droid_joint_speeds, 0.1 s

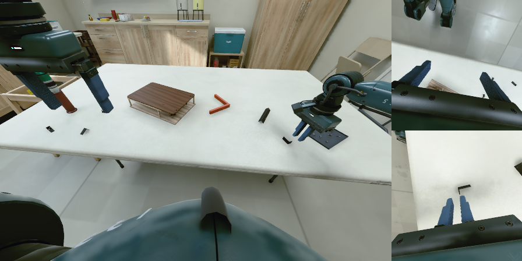R joints 94 60 -98 90 -88 86 -81, 493 -355 55, 0 0 -100, 93 36 0, 16. L joints -5 128 33 120 -45 90 -137, 314 273 273, 0 0 -100, 0 100 0, 110. Torso joints 255. Base. Head 6 45. Camera 110 8 426, 70 7 -71, 10 -99 0

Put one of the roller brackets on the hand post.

[-0.05, -0.02, -0.01, -0.02, -0.02, -0.05, 0.01, 0.86, 0.00, 0.00, 0.00, 0.00, 0.00, 0.00, 0.00, 0.00, 0.000, 0.000, 0.000, 0.00, 0.00, 0.00]
